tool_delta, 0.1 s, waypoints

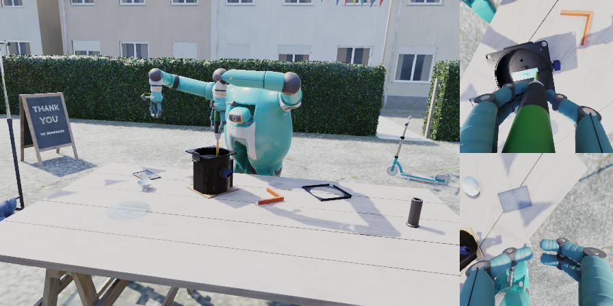R -402 287 1785, -1 100 0, -53 0 85, 10, tips 0 -14 129, 12 13 131, -12 13 131. L -45 276 1446, -3 100 4, 44 5 -90, 26, tips 0 22 144, 12 -21 146, -12 -22 146. Base. Camera 587, 1 26 97, 100 -3 0

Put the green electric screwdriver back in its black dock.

R499501500500500500499t500500501i500500500m500500500 L514520453499500469485t500481492i500514495m500517494 B500500500
